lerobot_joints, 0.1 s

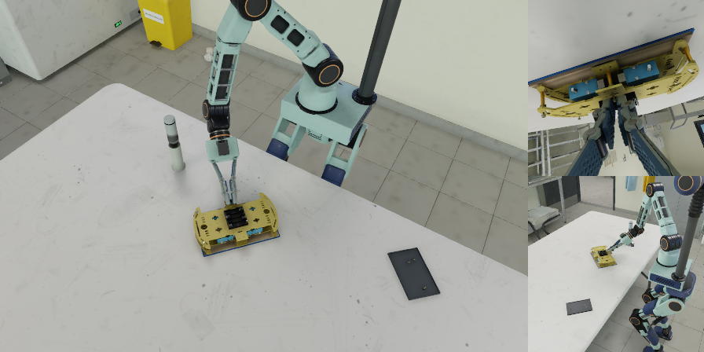R joints 39 39 4 127 89 52 17, 500 -46 829, 59 59 -55, -71 71 0, 6. Torso joints 279. Base. Camera 1087 396 1830, -55 -31 -77, -52 85 3
{"j1.pos": 38.5, "j2.pos": 38.6, "j3.pos": 4.2, "j4.pos": 127.2, "j5.pos": 89.3, "j6.pos": 52.5, "j7.pos": 17.4, "grip.pos": 5, "t1.pos": 279.3, "forward.pos": 0.0, "left.pos": 0.0, "turn_left.pos": 0.0}

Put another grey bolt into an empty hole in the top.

{"j1.pos": 38.7, "j2.pos": 39.4, "j3.pos": 4.4, "j4.pos": 127.1, "j5.pos": 89.7, "j6.pos": 52.9, "j7.pos": 16.6, "grip.pos": 4, "t1.pos": 279.1, "forward.pos": -0.1, "left.pos": 0.1, "turn_left.pos": 0.0}
